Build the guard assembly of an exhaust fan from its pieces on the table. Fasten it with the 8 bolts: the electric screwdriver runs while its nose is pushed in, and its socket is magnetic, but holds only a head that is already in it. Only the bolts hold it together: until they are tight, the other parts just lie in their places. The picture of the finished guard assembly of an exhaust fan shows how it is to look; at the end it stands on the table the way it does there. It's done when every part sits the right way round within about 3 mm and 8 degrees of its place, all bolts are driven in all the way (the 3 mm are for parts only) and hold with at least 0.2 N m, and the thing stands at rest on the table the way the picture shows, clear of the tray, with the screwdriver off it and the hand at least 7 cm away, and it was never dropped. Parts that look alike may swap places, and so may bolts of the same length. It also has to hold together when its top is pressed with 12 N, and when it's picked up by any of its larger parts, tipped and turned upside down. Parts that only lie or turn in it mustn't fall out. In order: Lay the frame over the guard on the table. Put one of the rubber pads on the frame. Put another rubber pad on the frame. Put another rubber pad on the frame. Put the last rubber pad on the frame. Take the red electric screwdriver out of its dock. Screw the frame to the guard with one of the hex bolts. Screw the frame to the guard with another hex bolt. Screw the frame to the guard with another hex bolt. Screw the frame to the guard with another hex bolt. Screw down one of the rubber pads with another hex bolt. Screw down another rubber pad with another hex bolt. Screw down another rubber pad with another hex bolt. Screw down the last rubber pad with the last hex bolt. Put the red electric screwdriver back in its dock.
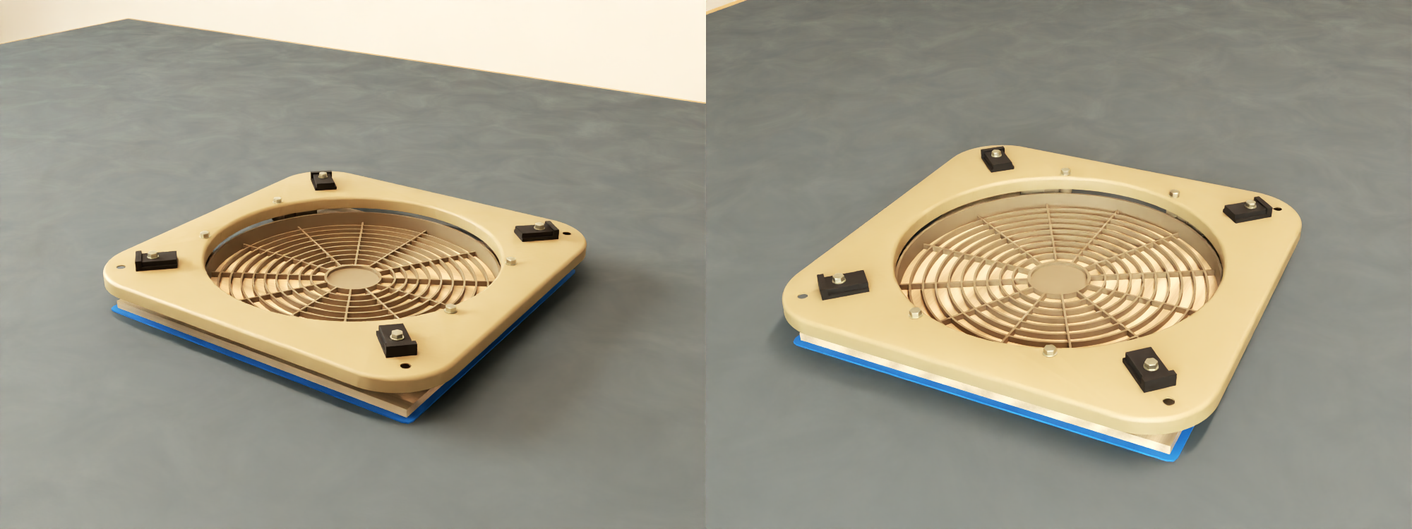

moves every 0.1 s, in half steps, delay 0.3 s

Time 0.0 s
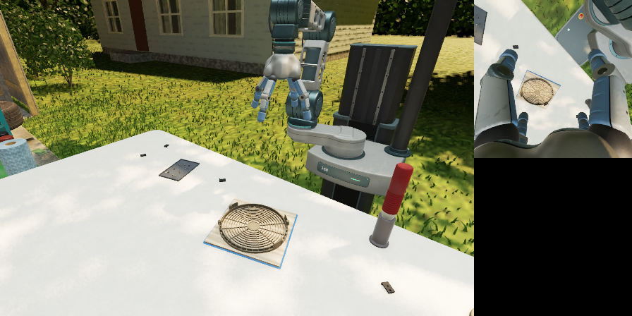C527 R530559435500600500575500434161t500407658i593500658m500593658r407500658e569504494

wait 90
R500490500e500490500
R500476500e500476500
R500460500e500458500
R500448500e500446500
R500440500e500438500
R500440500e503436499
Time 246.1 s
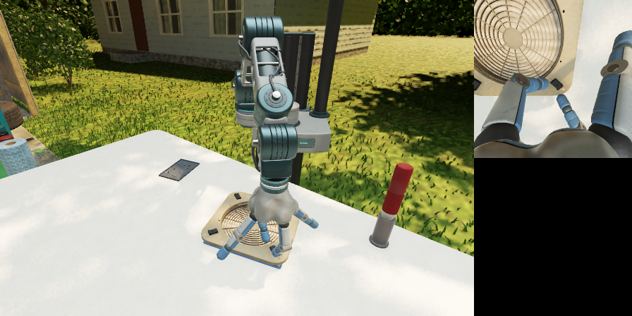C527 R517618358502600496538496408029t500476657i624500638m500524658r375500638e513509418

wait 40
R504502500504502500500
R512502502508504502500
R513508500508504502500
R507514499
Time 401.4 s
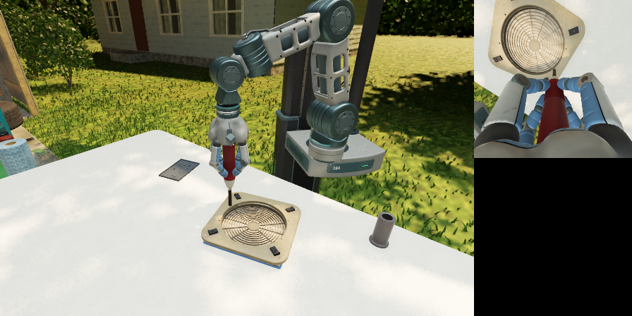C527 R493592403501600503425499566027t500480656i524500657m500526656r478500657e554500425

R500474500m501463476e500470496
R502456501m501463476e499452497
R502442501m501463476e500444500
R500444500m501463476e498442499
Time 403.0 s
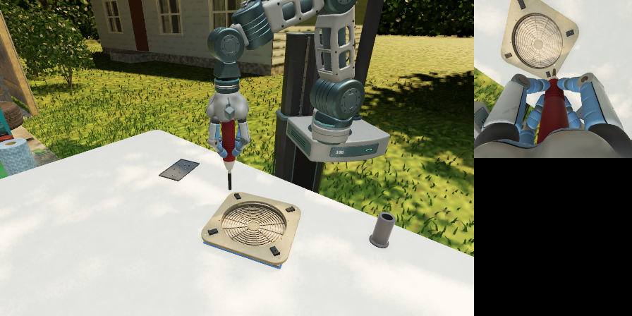C527 R492577403502600503425500566027t500479656i524500657m500526656r477500657e554484425

R451504546499466502500m501463476
R439506560499456502500m502463476
R430508567500450500500m502463476
R429510569500448500500m502463476
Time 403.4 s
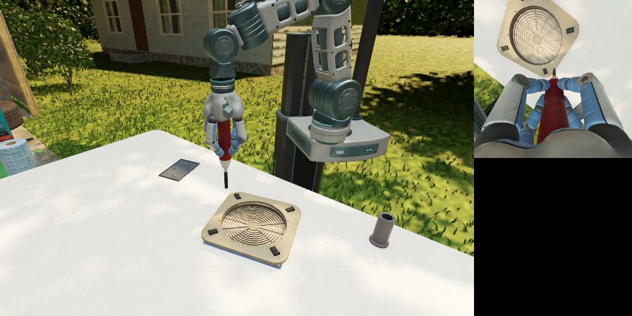C527 R488577407502600503418500557027t500479656i524500657m500526656r477500657e551485426

R427510570500448500500m502463476
R428508571499448502500m502463476
R428510571501446503500m502463476
R427512570501446503500m502463476
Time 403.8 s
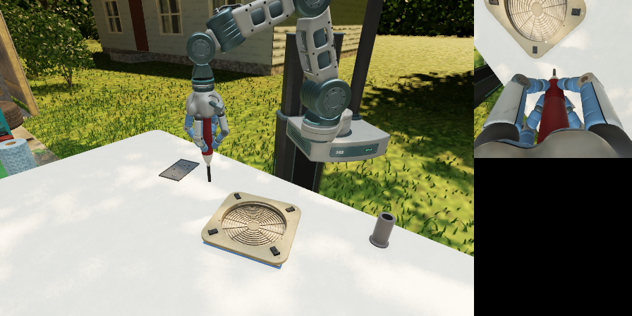C527 R472580423501600503402500520027t500479656i524500657m500526656r477500657e537487432

R426512567502448501500m502463476
R425512569502448501500m502463476
R423512568502448501500m502463476
R422512570502448501500m502463476
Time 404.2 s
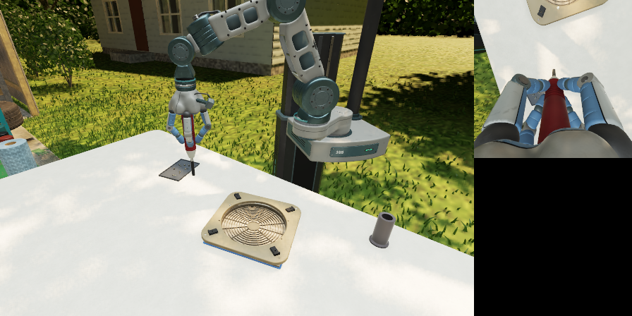C527 R456583437499600503402500482027t500480656i524500657m500526656r477500657e524490439

R424512566501448503500m502463476
R432512559499452502500m502463476
R450514543500462500500m502463475
R466520530502476501500m502463475
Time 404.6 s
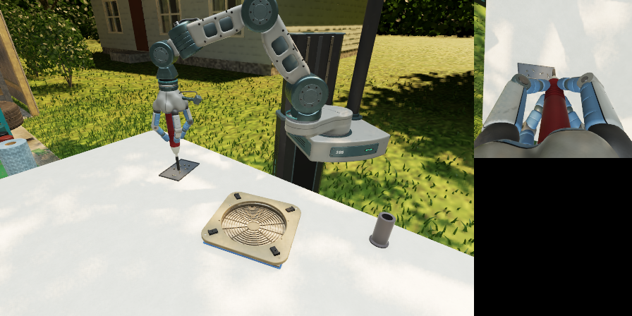C527 R442586449498600503413500451027t500480656i524500657m500526656r477500657e513494445

R484520514501488503500m502463475
R497516505m502463476
R504512502m502463476
R505508498m502463476
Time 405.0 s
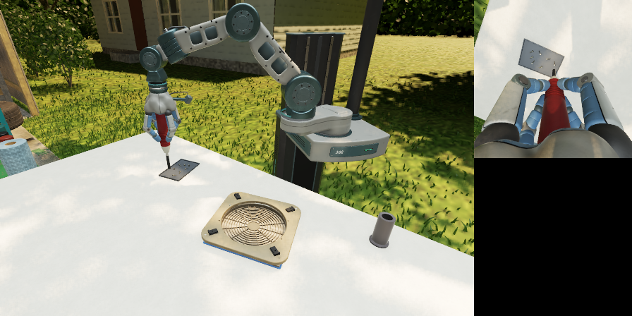C527 R432590458498600503427500431027t500480656i524500657m500526656r477500657e502501452

R504506497m502463476
Rm502463476
R503500499m502463476
Ri461500474m502463476
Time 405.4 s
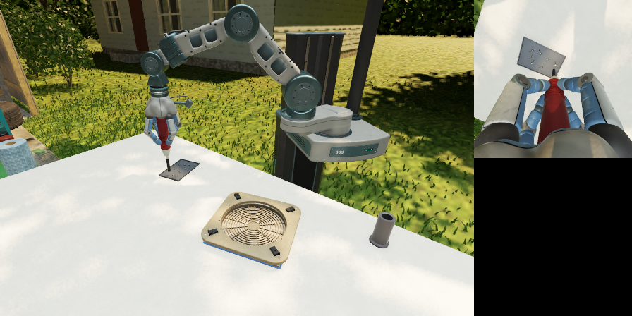C527 R433593458497600503428500431027t500480656i524500657m500526656r477500657e501501452

Rm502463476
Rm502463476
Rt501522488m502463476
Rm502462476
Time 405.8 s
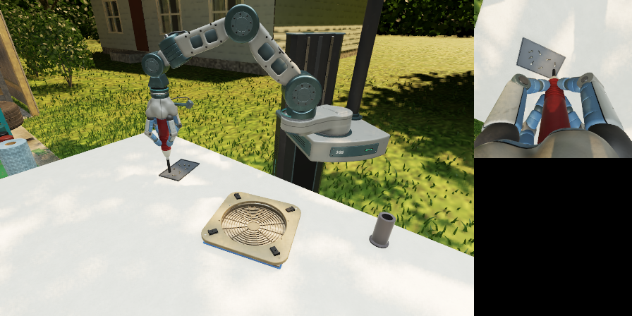C527 R433593458497600503428500431027t500480656i524500657m500526656r477500657e502501452

Rm502463476
Rm502463476
Rm502463476
Rm502462476
Rm503462476
Rm503462475
Rm503462475
Rm503462475
Rm503463475
Rm503462475
Rm503462475
Ri461500473m503462475
Rt501522488m503462475
Rt501522488m503462475
Rt501522488m503462475
Rt501522488m503462475
Rt501522488m503462475
Rt501522488m503462475
Rt501522488m503462475
Rt501522488m503462475
Rt501522488m503462475
Rt501522488m503462475
Rt501522488m503462475
Rt501522488m503462475
Rt501522488m503462475
R507500499t501522488m503462475
R514502496t501522488m503462475
R516504495t501522488m503462475
R516506495t501522488m503462475
R511506497m503462475
R504504497t501521488m503462475
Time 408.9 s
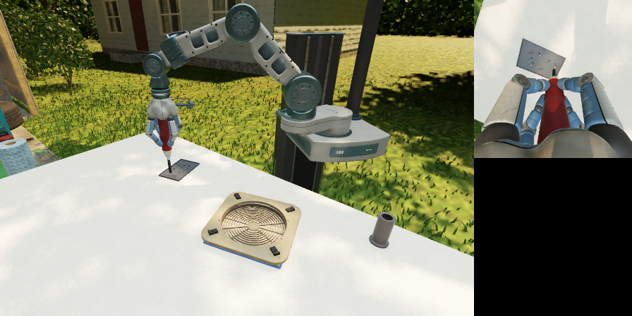C527 R434594457497600503428500431027t500480656i524500657m500526656r477500657e503500452

R500502500t501521488m503462475
R500502500t501521488m503462475
Rt501521488m503462475
Rm503462475
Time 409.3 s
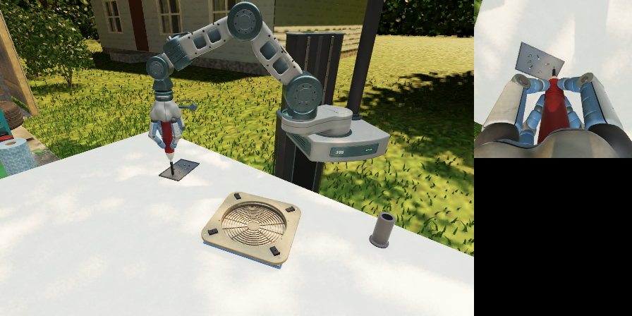C527 R436596457497600503428500431027t500480656i524500657m500526656r477500657e503500451

Rm503462475
Rm503462475
Rt501521488m503462474
Rt501521488m503462474
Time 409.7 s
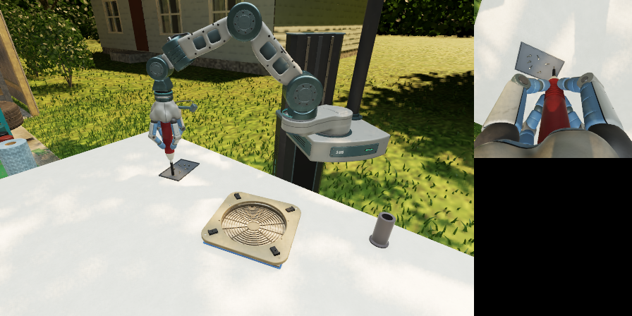C527 R436596457497600503428500431027t500480656i524500656m500526656r477500657e503500451

Ri460500472m503462474
Rm503462474
Rm503462474
Rt501521489m503462475
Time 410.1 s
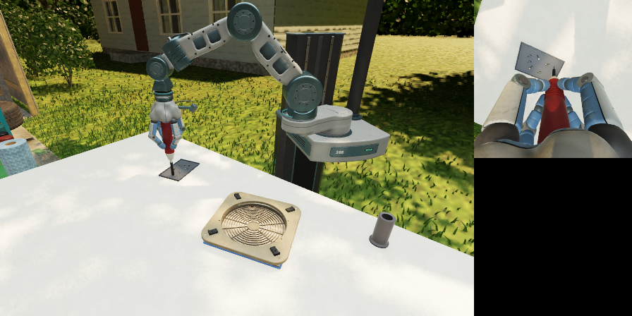C527 R436596457497600503428500431027t500480656i524500656m500526656r477500657e503500451

R497500501500504500500t501521489m503462475
R486498504500518500500t501521489m503462475
R477498506500530500500m503462474
R470498509500538500500t501521488m503462474
R471498507500538500500t501521489i461501473m503462475
R470498509500538500500m503462474
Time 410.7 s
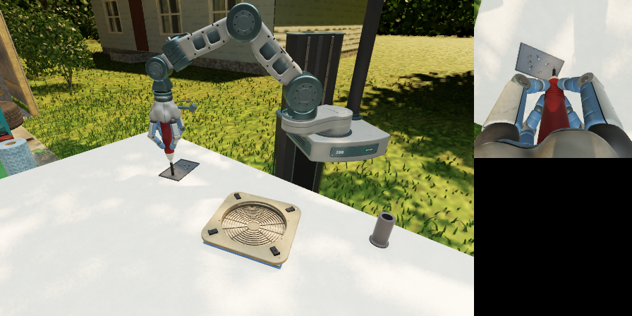C527 R434596457497600503422500437027t500479656i524500656m500526656r477500657e501502451

R474498507499544502500t501521489i460501472m503462475
R485498503499566502500t501521489m503462475
R494498499500584500500m503462474
R497498496502592501500m503462474
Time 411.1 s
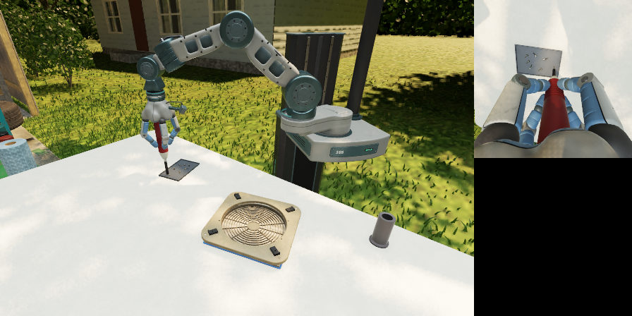C527 R429596459499600504409500458027t500479656i524500656m500526656r477500657e497506452

R498500499502592501500t501521489m503462475
R498498499500592500500m503462474
R497498501500594500500t501521489m503462475
R497500501499594502500t501521489m503462475
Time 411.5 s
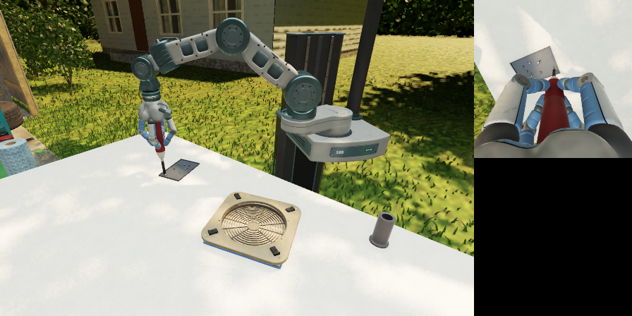C527 R427596459501600505402500520027t500479656i524500656m500526656r477500657e495510451

R498500499499594502500t501521489m503462475
R499498502500594500500t501521489m503462475
R496498503500592500500t501521489m503462475
R497500501500592500500t501521489m503462475
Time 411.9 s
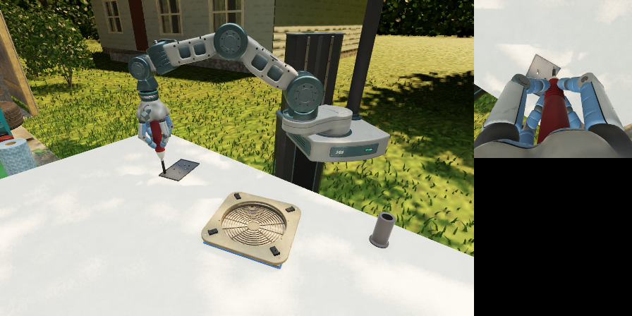C527 R426596459503600503429500571027t500479656i524500656m500526656r477500657e494513451

R499498502500594500500t501521489m503462475
R498498504500594500500t501521489m504462475
R500500504500594500500t501521489m504462475
R501500503502594501500t501521489m504462475
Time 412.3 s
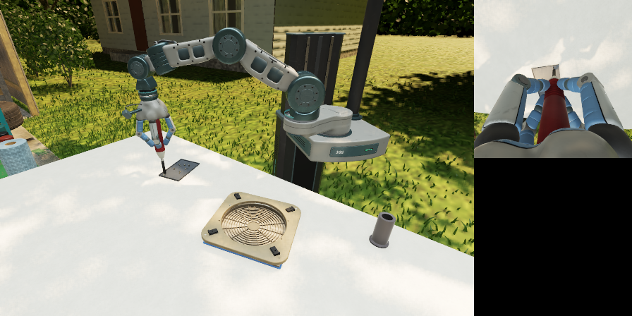C527 R426596459505600501489500599027t500479656i524500656m500526656r477500657e493515452

R499498502502582501500t501521489m504462475
R496498500499548502500t501521489m504462475
R494498499t501521489m504462475
R496498498500502500500t501521489m504462475
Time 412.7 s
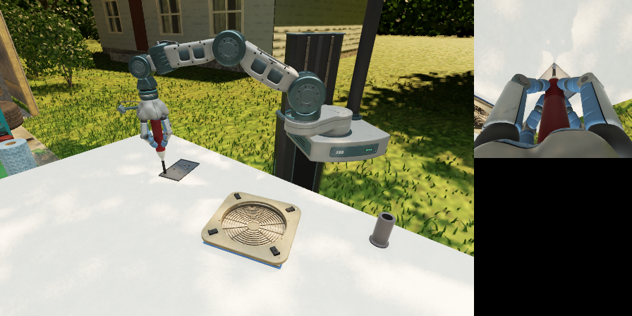C527 R426596459504600498560499580027t500479656i524500656m500526656r477500657e493517453

Rt501521489m504462475r538500475
Rt501521489m504462475
Rt501521489m504462475
Rt501521489m504462475e498492504
